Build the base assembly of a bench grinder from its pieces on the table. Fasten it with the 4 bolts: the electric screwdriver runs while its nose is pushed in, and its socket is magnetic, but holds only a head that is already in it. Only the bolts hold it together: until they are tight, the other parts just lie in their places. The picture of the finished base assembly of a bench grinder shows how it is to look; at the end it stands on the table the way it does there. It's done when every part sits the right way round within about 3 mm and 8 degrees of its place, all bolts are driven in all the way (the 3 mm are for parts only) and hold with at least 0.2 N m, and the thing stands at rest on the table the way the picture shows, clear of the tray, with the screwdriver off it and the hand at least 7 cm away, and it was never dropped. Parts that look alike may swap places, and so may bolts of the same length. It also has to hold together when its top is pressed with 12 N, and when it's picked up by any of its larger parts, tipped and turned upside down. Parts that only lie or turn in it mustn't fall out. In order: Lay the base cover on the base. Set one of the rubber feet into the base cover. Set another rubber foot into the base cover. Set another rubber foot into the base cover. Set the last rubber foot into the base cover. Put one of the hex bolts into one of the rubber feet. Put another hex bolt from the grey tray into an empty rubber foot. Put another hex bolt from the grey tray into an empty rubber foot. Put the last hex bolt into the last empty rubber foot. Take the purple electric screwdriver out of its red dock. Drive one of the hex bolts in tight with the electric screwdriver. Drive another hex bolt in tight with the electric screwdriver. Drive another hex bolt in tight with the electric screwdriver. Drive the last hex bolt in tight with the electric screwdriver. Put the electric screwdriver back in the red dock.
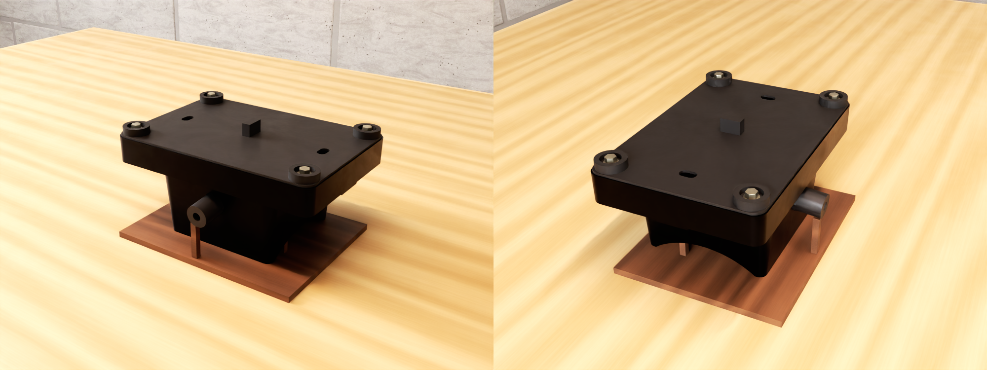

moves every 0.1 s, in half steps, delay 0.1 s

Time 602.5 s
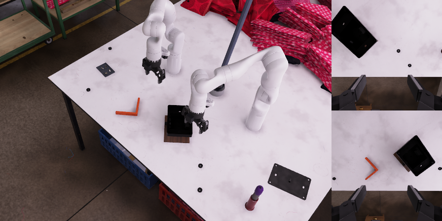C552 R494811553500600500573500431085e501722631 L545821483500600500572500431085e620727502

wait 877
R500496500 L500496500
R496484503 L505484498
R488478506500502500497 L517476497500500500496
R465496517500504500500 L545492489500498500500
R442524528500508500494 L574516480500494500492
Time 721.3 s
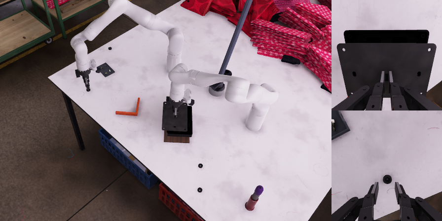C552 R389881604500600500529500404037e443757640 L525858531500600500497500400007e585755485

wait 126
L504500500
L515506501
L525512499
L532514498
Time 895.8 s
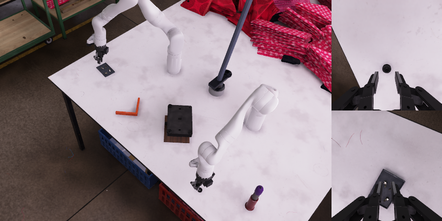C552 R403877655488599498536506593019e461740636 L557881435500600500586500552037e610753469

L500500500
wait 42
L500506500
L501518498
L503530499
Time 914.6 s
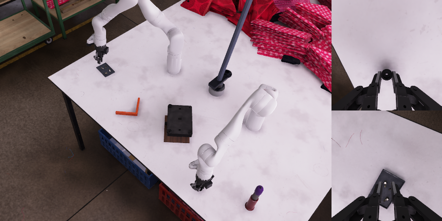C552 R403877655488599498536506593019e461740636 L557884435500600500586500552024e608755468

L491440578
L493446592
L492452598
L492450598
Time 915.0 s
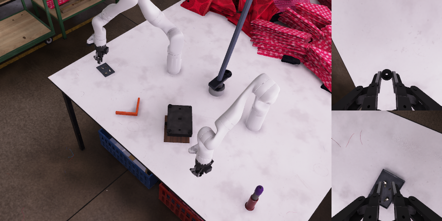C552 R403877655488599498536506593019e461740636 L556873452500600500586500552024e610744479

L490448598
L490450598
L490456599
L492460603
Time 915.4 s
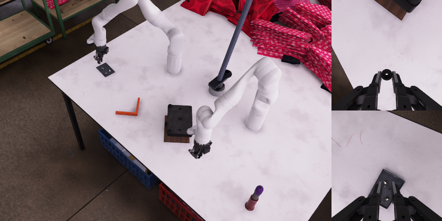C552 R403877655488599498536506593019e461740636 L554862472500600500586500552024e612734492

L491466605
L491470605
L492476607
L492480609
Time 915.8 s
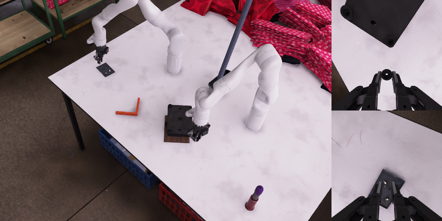C552 R403877655488599498536506593019e461740636 L553855494501600500586500552024e614728505

L491486611
L491492611
L489498610
L491502611
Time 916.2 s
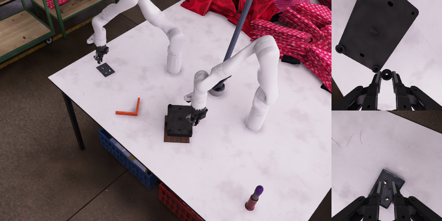C552 R403877655488599498536506593019e461740636 L551853517501600500586500552024e613724515

L491504611
L490506608
L491510602
L493510592
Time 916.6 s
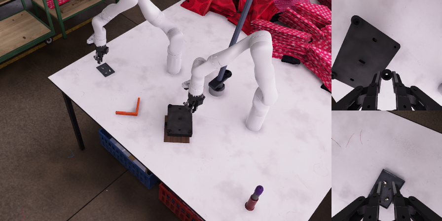C552 R403877655488599498536506593019e461740636 L549854540501600500586499552024e609724523

L495516564
L498524532
L501522507
hold
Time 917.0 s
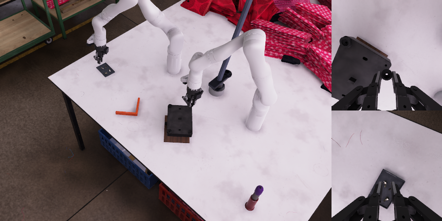C552 R403877655488599498536506593019e461740636 L548858551501600500586499552024e603726527

hold
hold
hold
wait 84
L498504504
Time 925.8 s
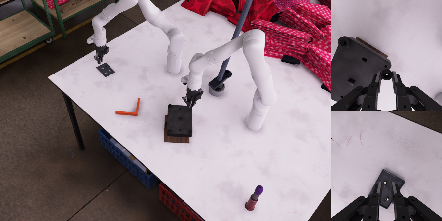C552 R403877655488599498536506593019e461740636 L548858551501600500586499552024e602726527

L495512506
L491520509
L492520507
L496518505
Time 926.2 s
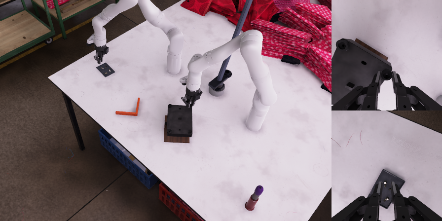C552 R403877655488599498536506593019e461740636 L547861552501600500586499552024e600727527

L499512502
L500510500
L500506500
L500504500
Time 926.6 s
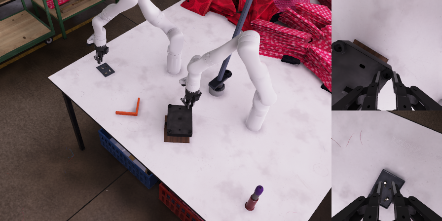C552 R403877655488599498536506593019e461740636 L547864552501600500586499552024e597728528

L500502500
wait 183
R500504500499500497500 L500500500500500500515
R502514496496498494500 L500500500500500500513
R503526495496498489500 L500496500
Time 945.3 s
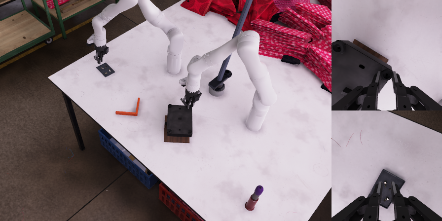C552 R403877655489599498536506593019e461740636 L547864552501600500586499552025e597728528

R502532492495498487500 L500484500
R503534490495498487500 L502468492502500501500
R503528495 L509456473508498506500
R501520498 L516454457515498510500
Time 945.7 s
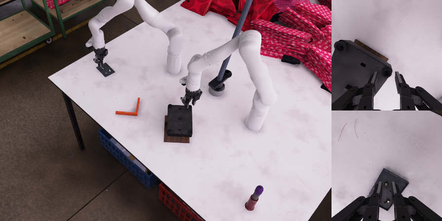C552 R403884653497600495535506594019e454746636 L547861552500600500586499551037e600727527

R500512500 L520464450519498511500
R500510500 L518472449519498511500
R501508498 L519476447517498511500
R500508500 L516476448519498511500
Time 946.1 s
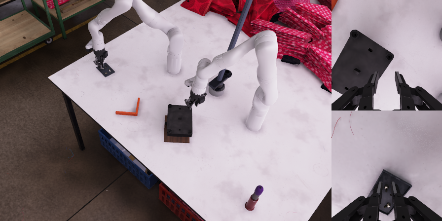C552 R403887653498600494535506594019e452748637 L550853542493599511585500553037e615722520

L518480449520498510500
R498502499 L516480448518498509500
R500500500500498500487 L518482449518498509500
L520484445519496511500e540502473
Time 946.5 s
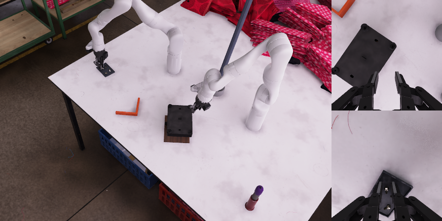C552 R403888653498600494535506594019e451749637 L554848532485596523584500554037e627721515

R500500500500500500500 L519488443519496511500
L520488441521498512500
L523490434523498513500
L526492424524498514500
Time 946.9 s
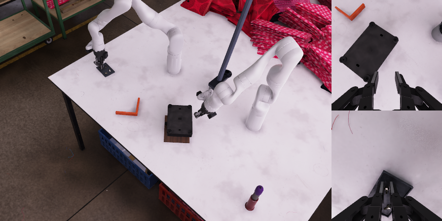C552 R403888653498600494534506594011e451749637 L558845520476591535583500555037e636722509

L529496418525498517500
L529502412529496518500
L531506413529496518500
L528508420525496517500
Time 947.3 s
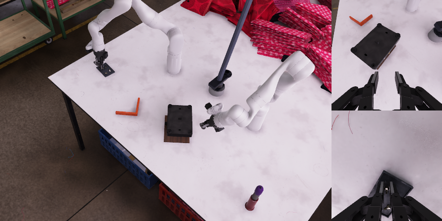C552 R403888653498600494534506594011e451749637 L564843504465580549582500557037e645728492

L521506439520498514500
L514506458514498509500
L507504477507500503500
L503502490
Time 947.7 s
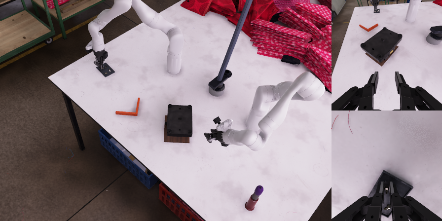C552 R403888653498600494534506594011e451749637 L568844490457568559581501559037e654739476

hold
hold
L500500500500500500500
hold
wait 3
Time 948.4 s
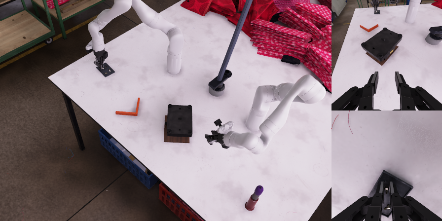C552 R403888653498600494534506594011e451749637 L569844489457567560581500559037e654740475

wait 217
R501488498
R503472499
R507456490498492504500
R519454478497484505500
R530464461497476507500
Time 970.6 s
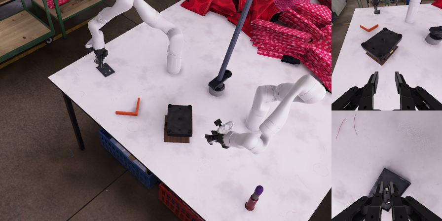C552 R404883652497600494532507594011e455745637 L569844489457567560581500559037e654740475

R537476451496468509500
R541486447493464510500
R540486444492464512500
R540488444490464511500
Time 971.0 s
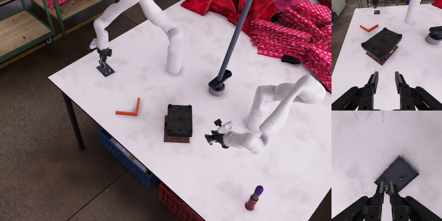C552 R411877643493599489511512599011e464737639 L569844489457567560581500559037e654740475

R540488444490462511500
R540488444489462508500
R541488442488464507500
R543490443488464506500
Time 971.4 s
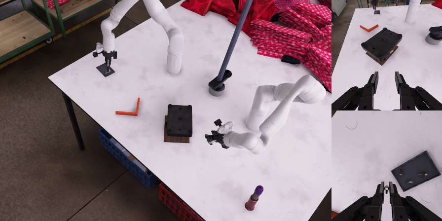C552 R420875631490598481483518597011e471732644 L569844489457567560581500559037e654740475

R543488443488464506500
R543488443487462505500
R540488444485464504500
R540488444485464504500
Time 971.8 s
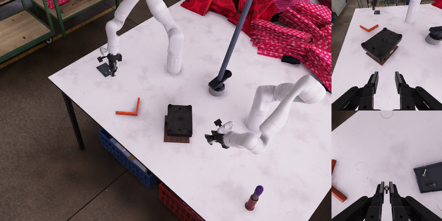C552 R428873619492595470457524587011e475729649 L569844489457567560581500559037e654740475

R541488442486462502500e498500513
R543488443487462500500
R543488443485464499500
R542488445485464499500
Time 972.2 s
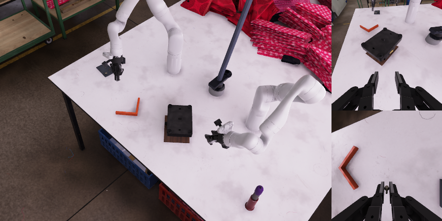C552 R437870608500592460435530570011e475729652 L569844489457567560581500559037e654740475

R545488444486464497500
R545488444487462496500
R543490443487462496500
R542490445487462496500
